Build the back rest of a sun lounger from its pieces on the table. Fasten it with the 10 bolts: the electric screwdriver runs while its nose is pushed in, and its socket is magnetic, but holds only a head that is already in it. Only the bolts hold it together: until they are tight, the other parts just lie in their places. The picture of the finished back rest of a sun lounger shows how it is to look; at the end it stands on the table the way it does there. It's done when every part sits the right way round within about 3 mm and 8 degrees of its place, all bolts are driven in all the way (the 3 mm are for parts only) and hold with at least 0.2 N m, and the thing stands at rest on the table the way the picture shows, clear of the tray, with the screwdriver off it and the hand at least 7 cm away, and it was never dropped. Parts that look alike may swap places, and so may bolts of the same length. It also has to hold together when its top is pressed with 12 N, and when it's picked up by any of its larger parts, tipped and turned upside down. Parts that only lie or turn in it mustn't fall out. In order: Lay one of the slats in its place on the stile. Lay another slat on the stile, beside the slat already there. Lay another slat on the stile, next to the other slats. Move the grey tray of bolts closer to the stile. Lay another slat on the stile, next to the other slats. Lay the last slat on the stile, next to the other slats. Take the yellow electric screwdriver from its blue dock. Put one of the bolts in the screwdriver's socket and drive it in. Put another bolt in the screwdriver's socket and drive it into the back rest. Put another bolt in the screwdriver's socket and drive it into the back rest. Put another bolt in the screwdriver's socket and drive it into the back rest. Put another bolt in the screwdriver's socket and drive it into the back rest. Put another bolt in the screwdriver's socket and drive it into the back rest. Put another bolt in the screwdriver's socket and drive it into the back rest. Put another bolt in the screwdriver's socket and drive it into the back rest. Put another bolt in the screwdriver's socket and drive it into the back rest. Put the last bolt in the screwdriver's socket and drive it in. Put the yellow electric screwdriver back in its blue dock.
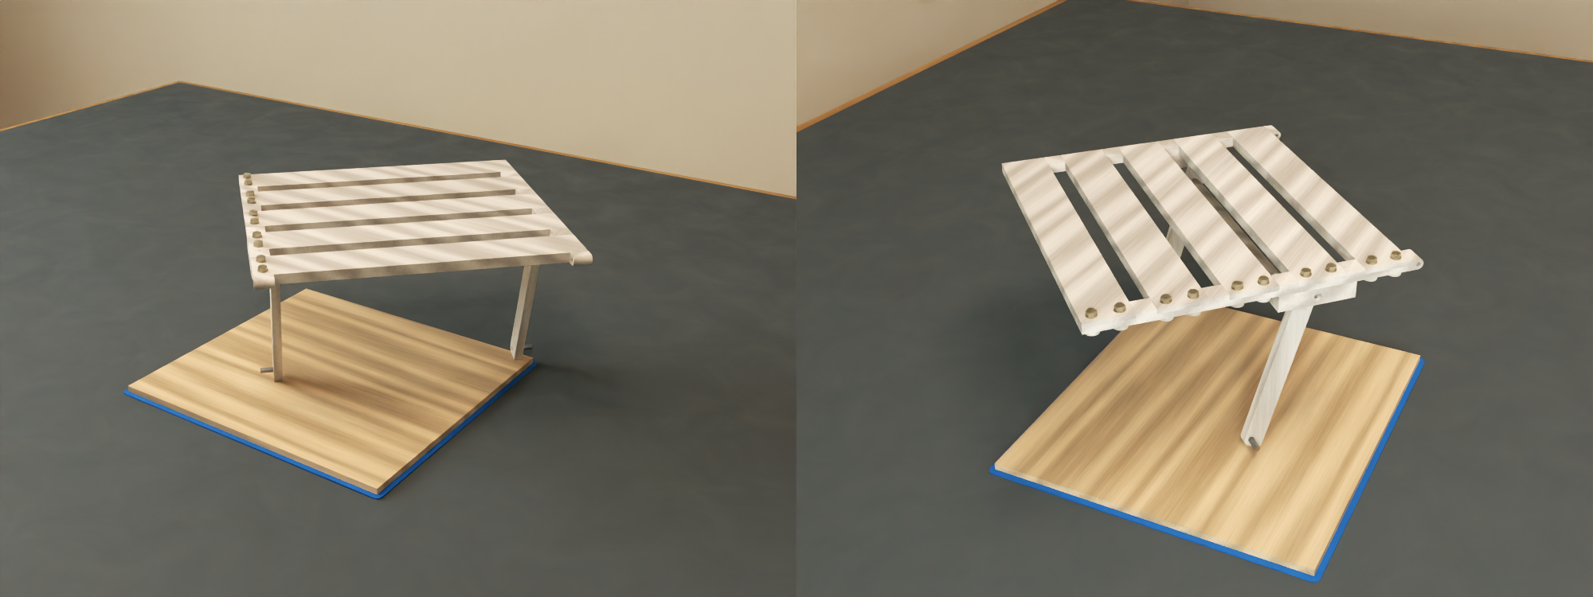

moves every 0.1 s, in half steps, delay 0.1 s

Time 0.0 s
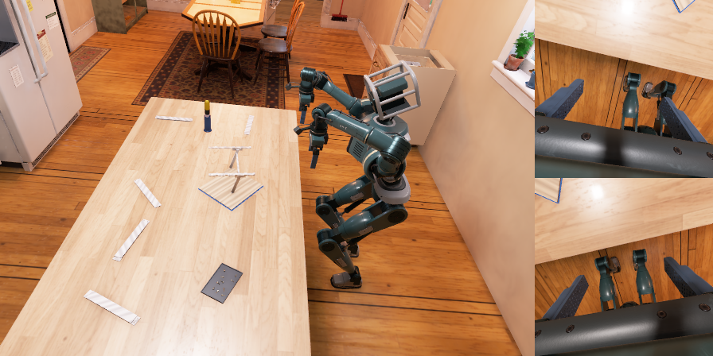C540 R560719630500600499503501600110e585698692 L565718542499600500503500600110e627671500

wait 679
L496500499501500503500
L491502497502500505500
L487502495501498509500
L483504494502498511500e511498498
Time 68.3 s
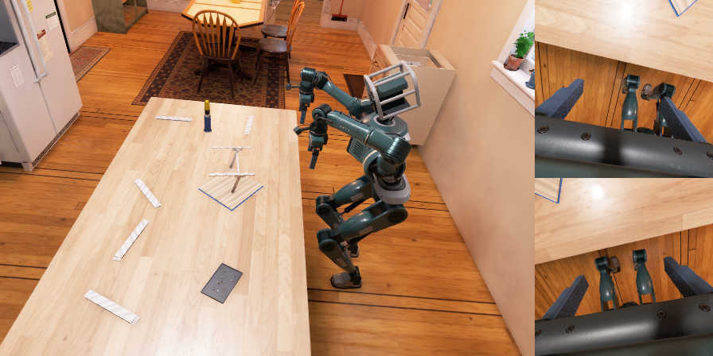C540 R560719630500600499503501600110e585698692 L563718541497600501503499600110e627671499

L478504490503498514500
L472502488504498518500e515502493
L467502486505498521500
L464500483506500525500e519504488
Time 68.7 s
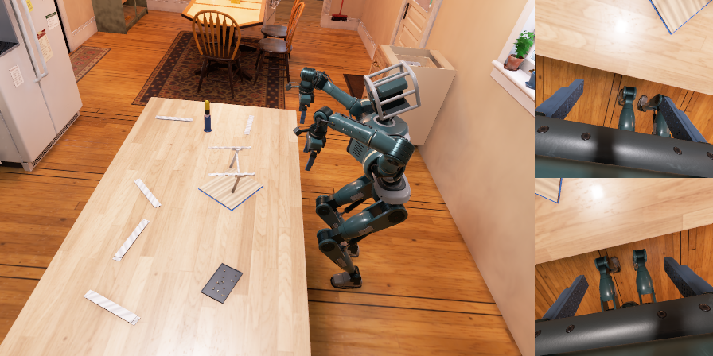C540 R560719630500600499503501600110e585698692 L558718539485599503502497600110e630671498

L460498481505500527500
L459496479504500529500e524506487
L455494477506500532500e526506488
L455490477507502534500e527510484
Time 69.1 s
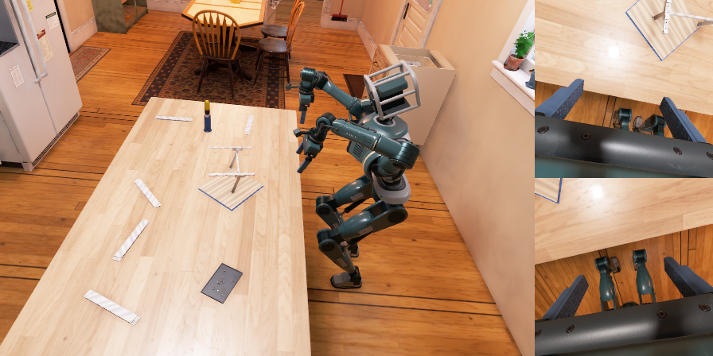C540 R560719630500600499503501600110e585698692 L549718534464593507502494600110e634673495

L454486475505504538500e528512482
L454482473505504540500e530514483
L456478476504506542500e530516481
L458472476505508544500e530518481
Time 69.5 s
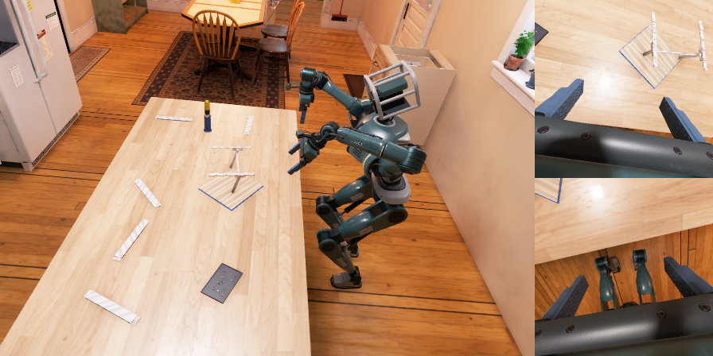C540 R560719630500600499503501600110e585698692 L538714528436576512509492599110e641676491

L463468480505510546500e531520479
L468464482502512547500e529524479
L475460487502514547500e528524480
L483458494503514550500
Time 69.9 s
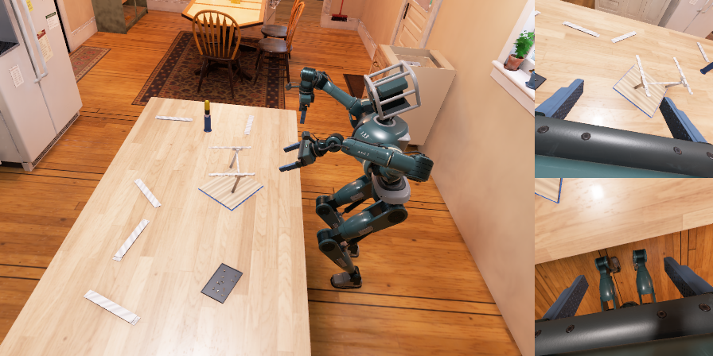C540 R560719630500600499503501600110e585698692 L532707524417553519519494598110e646680487

L491450495502516554500e529532479
L500440494501518558500
L511428487496518564500
L522424480490516564500
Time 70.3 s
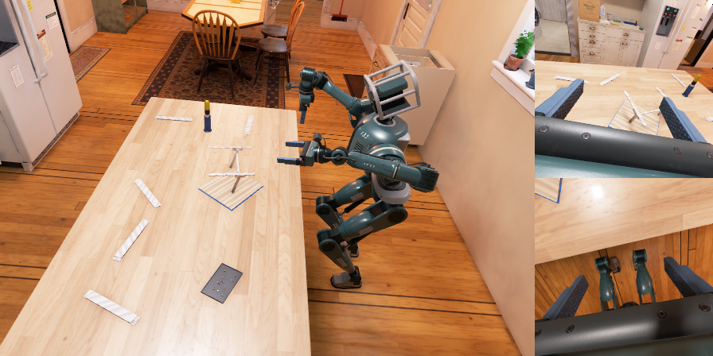C540 R560719630500600499503501600110e585698692 L531695522406515531532505595110e652687482

L528426480485514560500e519568471
L530436483482514557500e508570471
L532450494478516554500e501568475
L537464509477516551500e493566478
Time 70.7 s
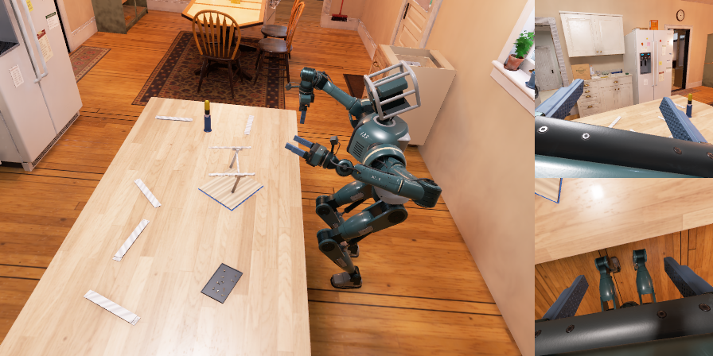C540 R560719630500600499503501600110e585698692 L537681519412478542534533588110e657699477

L540476525473520550500e485566482
L540486538470522547500e478560486
L539502550467524543500e471554487
L540514561462526541500e465548490
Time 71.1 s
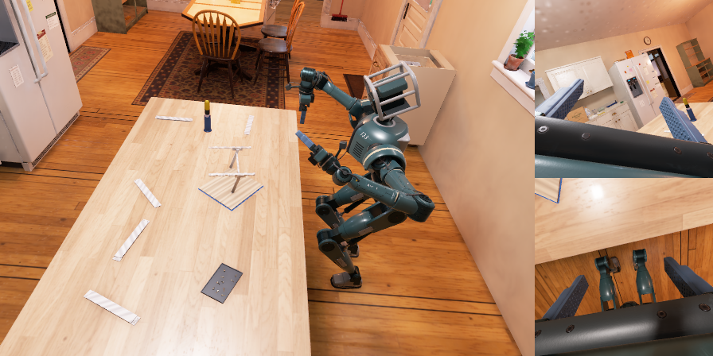C540 R560719630500600499503501600110e585698692 L546677525431461561529562573110e655713473

L539526569459528538500e460542494
L536542572457528536500
L533552574454528532500
L530560570451526529500
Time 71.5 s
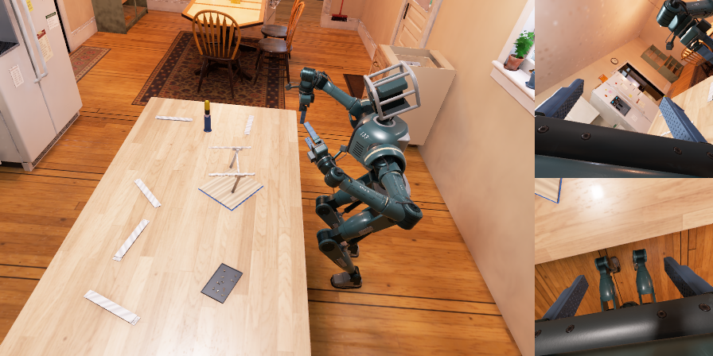C540 R560719630500600499503501600110e585698692 L554683540457469585520588543110e646722472

L525568566447526530500e447518504
L519574560446526527500e447508506
Re500502500 L513580552444522525500e450498510
L507582541443520522500
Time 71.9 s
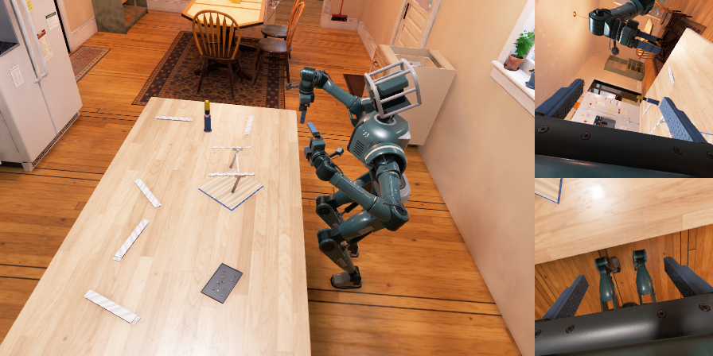C540 R560719630500600499503501600110e585697692 L558700555480501598504600500110e634726473

L502586535431520526500e446484515
L494582523432516524500
L487574506440510519500e461474514
Re501508496 L479566493441508517500e465470515
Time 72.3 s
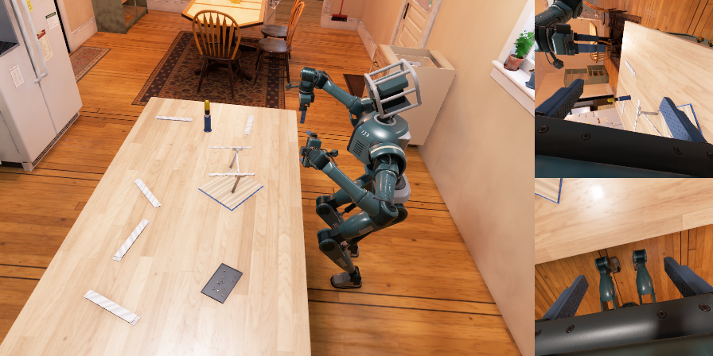C540 R560719630500600500503500600110e585697693 L557718560488545589486588454110e623723475

L474556482443504518500
L472546473443500518500e470472517
L471532468447498517500
L469524463450496516500e480466514
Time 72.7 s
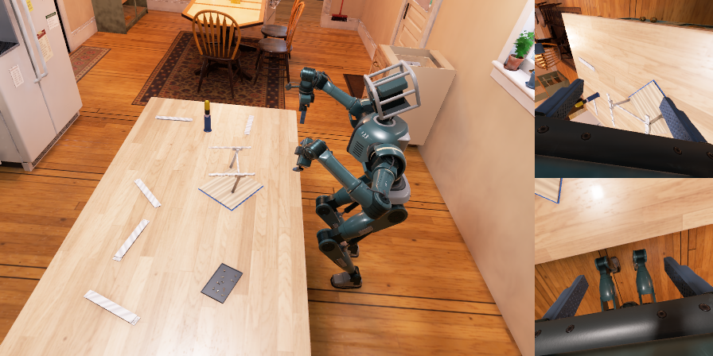C540 R560719630500600499503501600110e585698692 L552727556483573566477562425110e618718478

L467518461452496515500
L470508459457494514500e486468514
L473500458461492514500
L474492459464492512500
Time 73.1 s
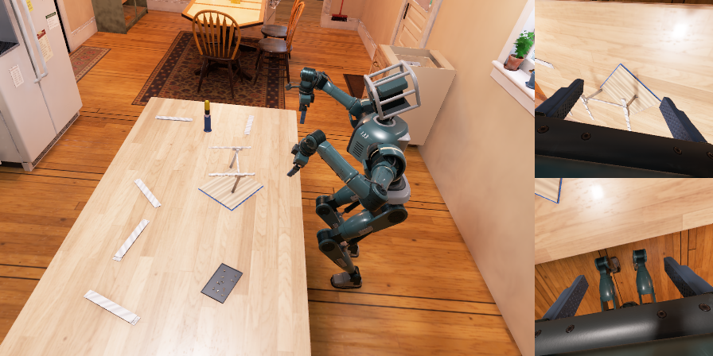C540 R560719630500600499503501600110e585698692 L545730546471590534476527407110e613710482

L476490461468492512500e491472512
L480488467473492511500
L485486471476492508500
L487488476480492508500
